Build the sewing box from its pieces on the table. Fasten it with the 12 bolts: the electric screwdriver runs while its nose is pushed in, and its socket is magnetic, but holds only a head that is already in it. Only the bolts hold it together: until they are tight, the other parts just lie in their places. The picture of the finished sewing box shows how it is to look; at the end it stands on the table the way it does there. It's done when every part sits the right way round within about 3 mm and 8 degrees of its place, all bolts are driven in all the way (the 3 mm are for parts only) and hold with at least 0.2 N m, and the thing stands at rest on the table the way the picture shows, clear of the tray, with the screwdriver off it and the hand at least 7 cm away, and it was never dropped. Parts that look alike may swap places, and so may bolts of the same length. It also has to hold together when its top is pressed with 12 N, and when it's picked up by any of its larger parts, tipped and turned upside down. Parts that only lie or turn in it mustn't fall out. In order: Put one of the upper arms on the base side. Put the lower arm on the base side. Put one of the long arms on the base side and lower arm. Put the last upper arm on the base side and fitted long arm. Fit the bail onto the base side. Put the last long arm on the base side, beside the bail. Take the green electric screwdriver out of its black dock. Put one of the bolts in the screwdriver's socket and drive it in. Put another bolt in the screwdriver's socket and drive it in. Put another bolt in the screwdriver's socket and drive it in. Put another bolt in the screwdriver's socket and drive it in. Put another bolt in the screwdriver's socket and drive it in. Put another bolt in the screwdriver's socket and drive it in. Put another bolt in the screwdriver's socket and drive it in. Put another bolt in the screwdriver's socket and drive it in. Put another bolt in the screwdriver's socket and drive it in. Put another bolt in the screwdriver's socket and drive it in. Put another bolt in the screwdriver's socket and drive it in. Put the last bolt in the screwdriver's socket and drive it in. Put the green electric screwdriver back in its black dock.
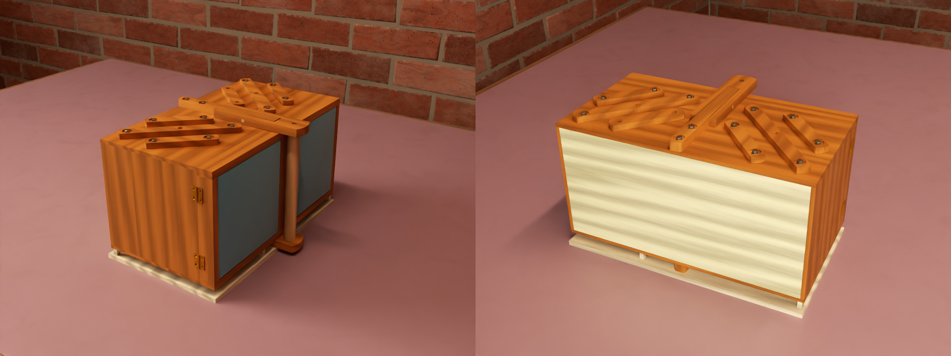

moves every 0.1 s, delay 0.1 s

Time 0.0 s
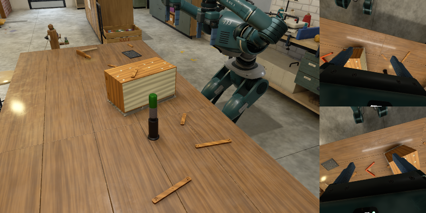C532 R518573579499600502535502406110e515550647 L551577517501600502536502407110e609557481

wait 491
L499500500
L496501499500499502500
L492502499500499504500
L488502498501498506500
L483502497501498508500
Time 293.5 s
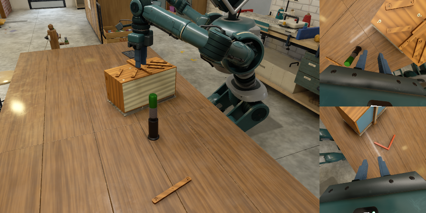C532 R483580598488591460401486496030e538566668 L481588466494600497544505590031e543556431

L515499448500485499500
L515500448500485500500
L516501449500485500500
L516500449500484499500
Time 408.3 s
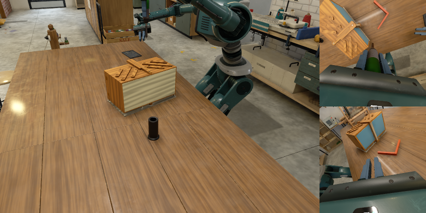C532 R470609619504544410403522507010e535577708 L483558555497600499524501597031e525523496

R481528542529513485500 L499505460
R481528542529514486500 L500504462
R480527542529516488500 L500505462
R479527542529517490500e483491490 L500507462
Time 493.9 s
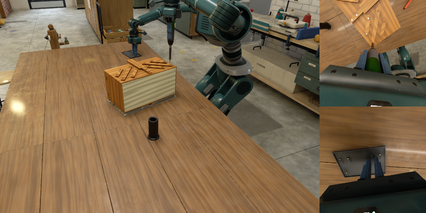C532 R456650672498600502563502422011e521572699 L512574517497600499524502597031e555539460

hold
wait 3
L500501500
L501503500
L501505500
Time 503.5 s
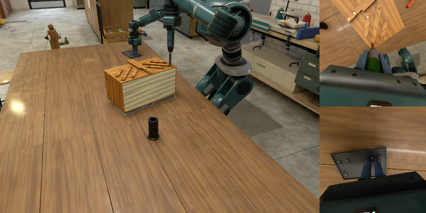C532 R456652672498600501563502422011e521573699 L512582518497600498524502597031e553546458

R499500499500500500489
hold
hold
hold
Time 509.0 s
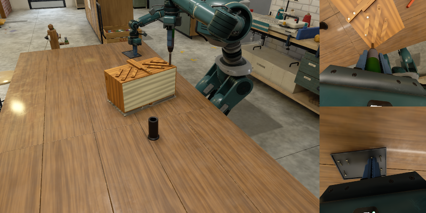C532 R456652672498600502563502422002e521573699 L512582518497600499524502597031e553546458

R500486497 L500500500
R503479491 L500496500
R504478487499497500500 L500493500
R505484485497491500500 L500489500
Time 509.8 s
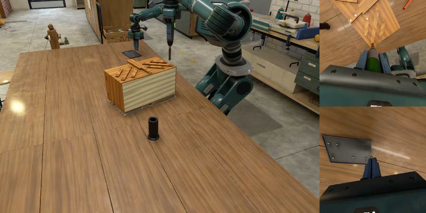C532 R461639660498600490583497445002e524569702 L511574519497600499524502597031e552543460

R508486474488467506500 L488489527
R506488475488467507500 L487491531
R506488476487467509500 L487492531
R507488477487467511500 L487493531e478486523
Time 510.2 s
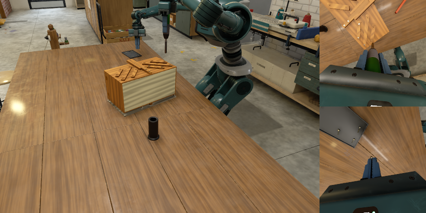C532 R464633649498596472600500492002e526569703 L506569531498600499524502597031e542538467

R507487479488468512500 L487493531
R506487479488468513500 L487492530
R506488479487469515500 L487492530
R507488479487470517500 L487491530
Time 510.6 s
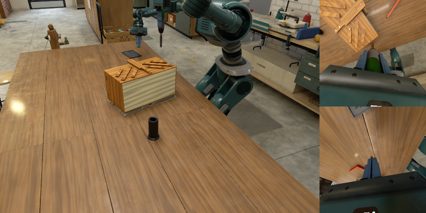C532 R466627640499588453590521538002e528570705 L500566544498600499524502597031e532532478

R507488480487471518500 L487491531
R506487480488472519500 L487492531
R505488481488473521500e504501502 L487492530
R506488481487473522500 L487492530
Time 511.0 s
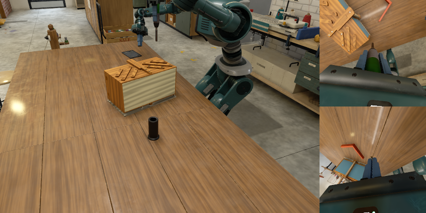C532 R468622631499578437557552564002e530572706 L495563558498600499524502597031e524529491

R506488481487474523500 L487493531
R506488481488476524500 L487493531
R506487480488477525500 L487492531
R506487480487478527500 L488492531
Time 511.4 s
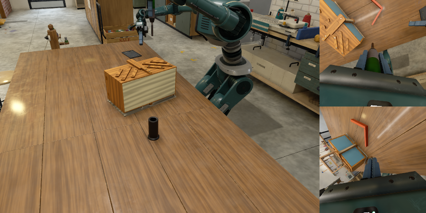C532 R470616622501565424508576565002e531574706 L489559571498600499524502597031e519525504

R506487480487479528500 L489493529
R507487480487480528500 L490494526
R507486479487482529500 L491495521
R507485479487484530500 L493496517
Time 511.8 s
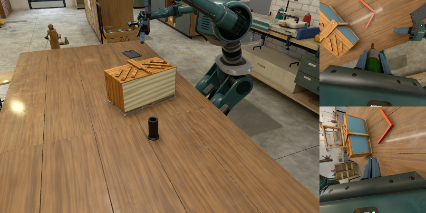C532 R472610612502549413457579544002e533578706 L484557583498600499524502597031e517524519

R508485478488485531500 L495496513
R508485478488486532500 L497497509
R508485476487487532500 L498498505
R508484475487489532500e498516493
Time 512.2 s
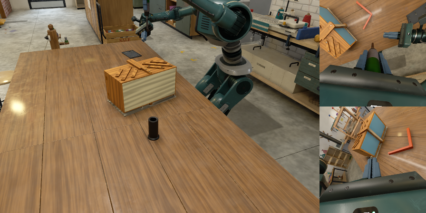C532 R475603602503533406418554517002e533584705 L482556588498600499524502597031e516523526

R508482474487491532500
R509480474488493531500
R510483477491495525500
R507488484494497517500
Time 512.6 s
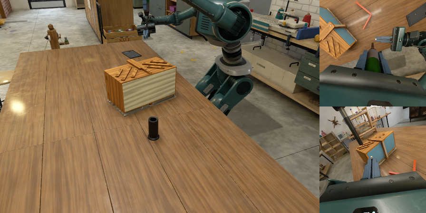C532 R479594591503517402401513499002e532592701 L482555589498600499524502597031e516523527

R504493491496498509500
hold
R500500499
R500500500500500500500
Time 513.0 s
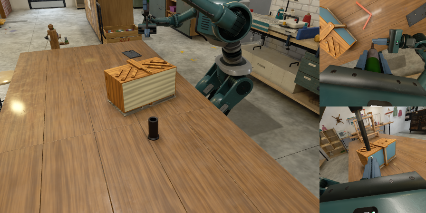C532 R481591587504513401400501496002e531595698 L482555589498600499524502597031e516523527

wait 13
L500501500
L499504499
L499508499
L499511499
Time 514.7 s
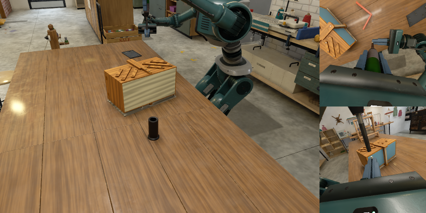C532 R481591587504513401400501496002e531595698 L481557588497600499524502597031e516524526

L500511500
L500508501
L500505501
L500504500
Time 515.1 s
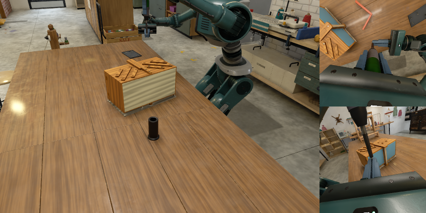C532 R481591587504513401400501496002e531595698 L481561588498600499524502597031e515526525

L500505500
L500506500
L500505500
L500504500
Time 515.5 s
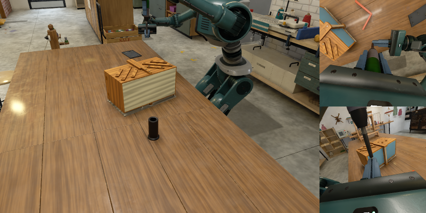C532 R481592587504514401400501496001e531595699 L481562588498600499524502597031e515526525

L500504499
hold
L500503500
hold
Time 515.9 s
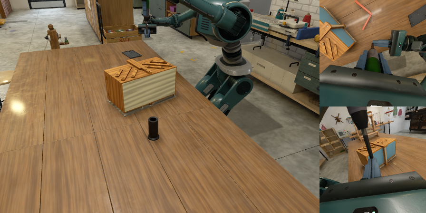C532 R481592587504514401400501496002e531595699 L481563588498600499524501597031e515527524

L500502500
L500499499
L500498500
L500499500
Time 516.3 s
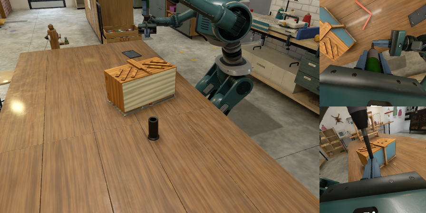C532 R481591587504514401400501496002e531595699 L481562588498600499524501597031e515526524

hold
hold
hold
hold
hold
hold
hold
R500499500
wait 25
R500500500500500500514
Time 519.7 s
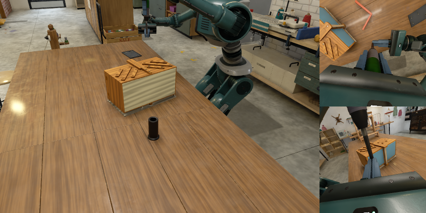C532 R481591587504513401400501496002e531595698 L481562588498600499524502597031e515526525

R500500500500500500506
hold
R501500500
R501500500500500500504
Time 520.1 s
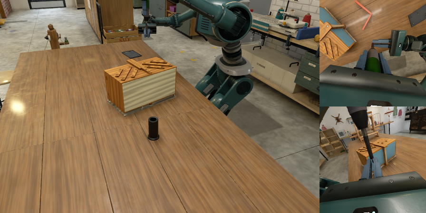C532 R481591587504514401400501496007e531595698 L481562588498600499524502597031e515526525

R500502500 L500497500
R500505500 L500493500
R500506501 L500488500
R500505504 L500484500
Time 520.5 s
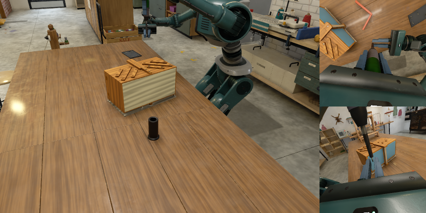C532 R481592587504514401400501496011e532595698 L481561588498600499524502597031e515526525

R500503510 L501481500e507488505
R499501517 L501482497e509485502
R496502528 L500489489e508488492
R494505532500500499500 L499497479
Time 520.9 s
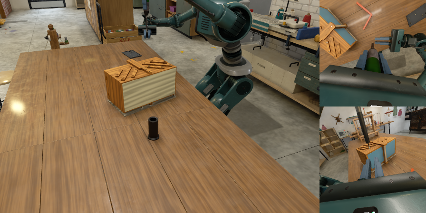C532 R481594592504514401400501496011e534595700 L481554588498600499524502597031e518521526

R493506524501501496500 L499504473
R492507516504502490500 L499507470
R491511516507503482500 L499508468
R489515520509505475500 L499507467
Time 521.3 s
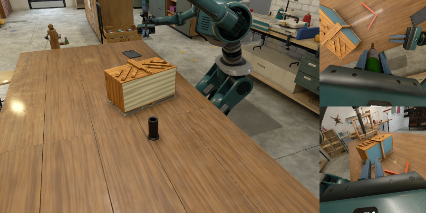C532 R477596603503516401400508498011e538592704 L481555577497600499524502597031e519521516

R488516521511507471500 L500507468
R489516520512509469500 L500506468
R489515518512510469500 L500507467
R490514517512512469500 L500507467
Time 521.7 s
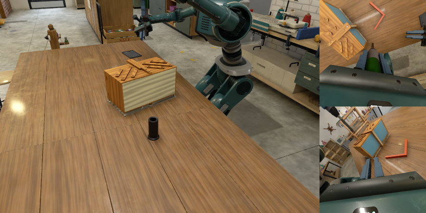C532 R472604611503530405413548512011e537586706 L481558563497600499524502597031e521524503

R491513516512513469500 L500506468
R492513516512514470500 L500506469e511504477
R492513516512516471500 L500507469
R492512516513517472500 L500507469
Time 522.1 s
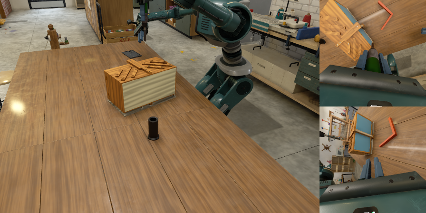C532 R468611619503545411447577537011e534582706 L481562548497600499524502597031e525527491

R491511515512518472500 L499508469
R492512514512520473500 L499508469
R493512515512521474500 L500508471
R493511516512522475500e494489499 L501507474
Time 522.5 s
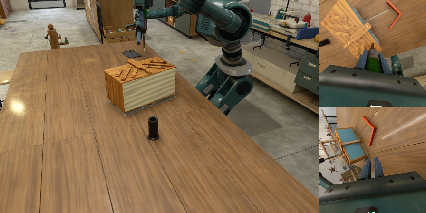C532 R465617627501562421501579562011e531577706 L480566533497600499524502597031e531532480

R492511515512523476500 L500507478
R492510515512524477500 L499508482
R492511515512525478500 L499511488
R492511516512526479500 L500511494
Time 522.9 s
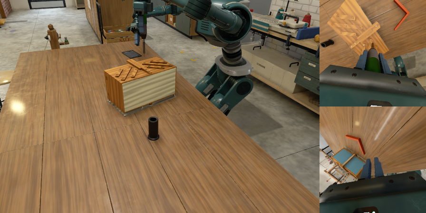C532 R463622634500573432544561566011e529574705 L480569525498600499524502597031e534534476

R492510517512527481500 L501509498
R492510517512528482500 L500505500
R492510516512529483500
R492510516512529484500
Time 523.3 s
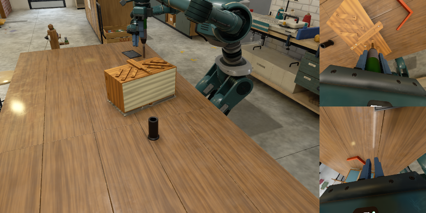C532 R459627642499586448586528544011e525572703 L480574523498600499524502597031e534536474

R491509517512530485500 L500499500
R491510517512530487500
R491511517512531489500
R491511518512532490500
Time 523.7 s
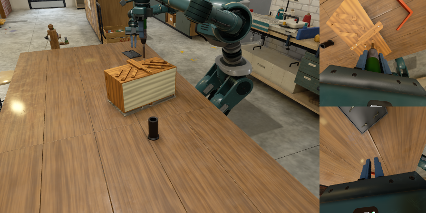C532 R456631649498594465600503504011e522571700 L480574523497600499524502597031e534536474

R491511519511532491500
R490511519511532492500
R490512520512533494500
R489512521512533496500
